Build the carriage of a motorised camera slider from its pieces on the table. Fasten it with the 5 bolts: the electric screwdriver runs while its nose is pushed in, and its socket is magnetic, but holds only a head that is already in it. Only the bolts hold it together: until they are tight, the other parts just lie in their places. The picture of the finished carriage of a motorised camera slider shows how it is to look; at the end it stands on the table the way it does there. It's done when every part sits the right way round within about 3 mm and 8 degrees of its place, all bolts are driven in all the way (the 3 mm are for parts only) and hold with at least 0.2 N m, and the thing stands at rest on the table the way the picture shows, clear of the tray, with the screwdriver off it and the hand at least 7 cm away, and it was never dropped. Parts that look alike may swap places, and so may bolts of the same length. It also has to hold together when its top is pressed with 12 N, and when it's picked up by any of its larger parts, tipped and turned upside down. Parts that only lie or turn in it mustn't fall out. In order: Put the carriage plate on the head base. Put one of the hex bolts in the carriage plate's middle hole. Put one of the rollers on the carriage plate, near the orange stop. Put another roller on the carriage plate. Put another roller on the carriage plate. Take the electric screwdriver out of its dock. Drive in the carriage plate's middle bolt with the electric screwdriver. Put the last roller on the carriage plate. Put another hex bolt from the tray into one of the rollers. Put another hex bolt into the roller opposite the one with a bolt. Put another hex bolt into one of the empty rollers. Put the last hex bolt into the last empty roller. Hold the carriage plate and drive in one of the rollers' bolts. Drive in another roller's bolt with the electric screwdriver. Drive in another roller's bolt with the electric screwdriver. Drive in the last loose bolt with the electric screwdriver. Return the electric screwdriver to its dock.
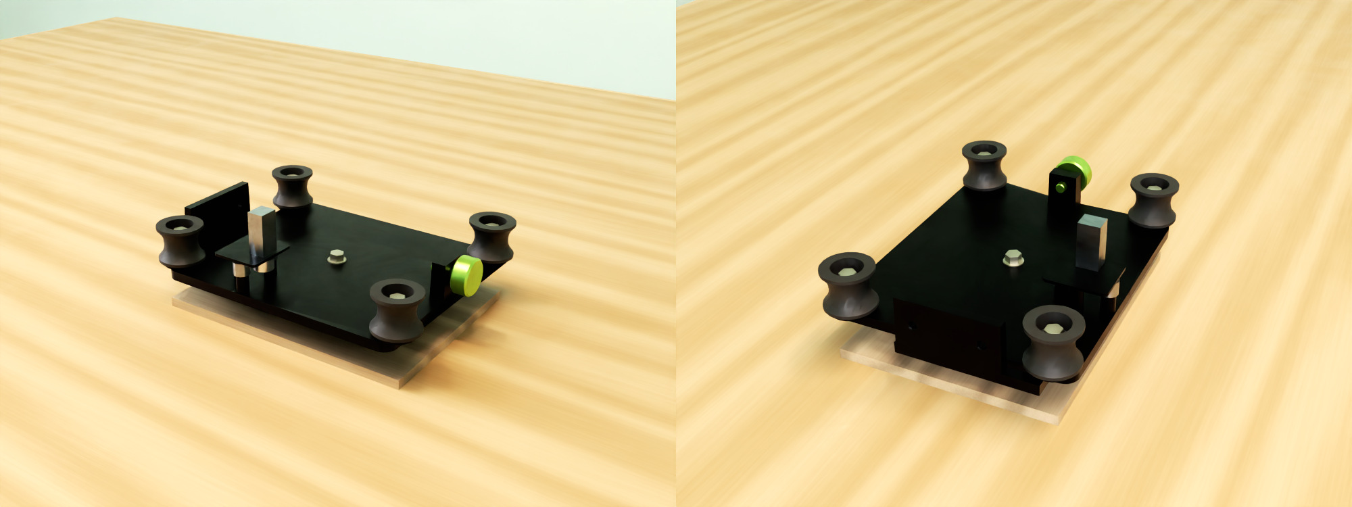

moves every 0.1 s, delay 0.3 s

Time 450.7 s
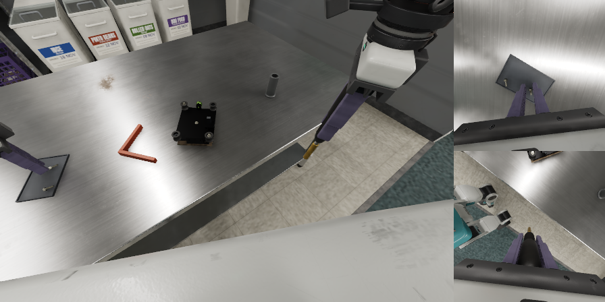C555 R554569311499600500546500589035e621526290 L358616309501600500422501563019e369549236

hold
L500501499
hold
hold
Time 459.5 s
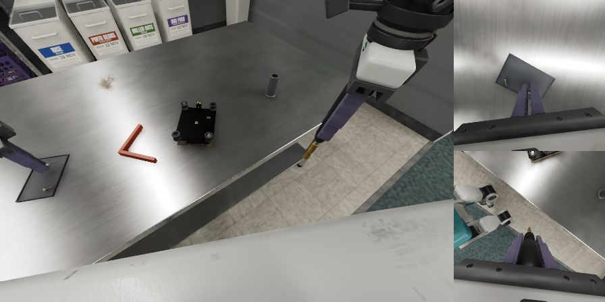C555 R554569311499600500546500589035e621526290 L360615310501600501425500567008e369549235

L542496518512531492500
L543496519513532493500
L542495519515531494500
L542493519516530495500
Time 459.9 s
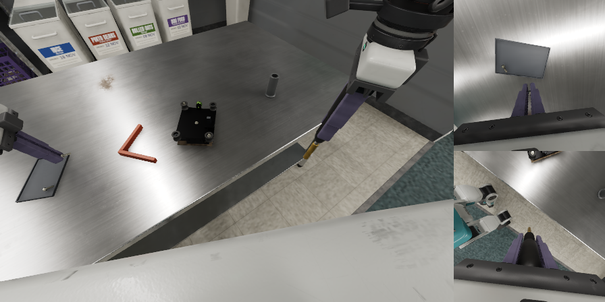C555 R554568311499600500546500589035e621526290 L374610317513599510456496590008e369549235

L543493518517530496500
L542494518519530497500
L541495518520529497500
L542494518521528498500
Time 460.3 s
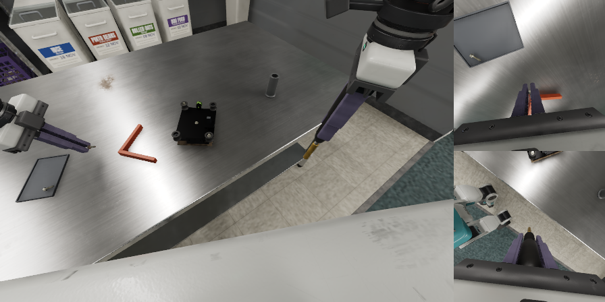C555 R554568311499600500546500589035e621526290 L392608326529593521501478597008e370552237

L542494517522527499500
L542493517523526500500
L541494518524525501500
L541494518526524501500
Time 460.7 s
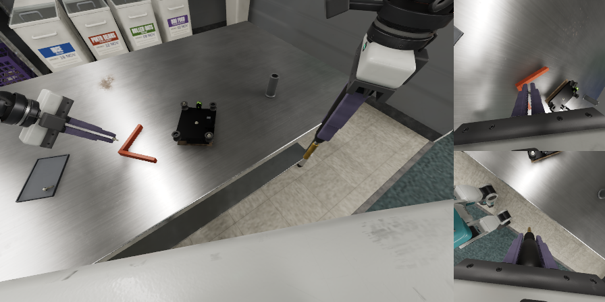C555 R554568311499600500546500589035e621526290 L411606334544584531540451578008e372556239

L541494517527523502500
L541493517528522503500
L541492518528521503500
L541492518529519504500
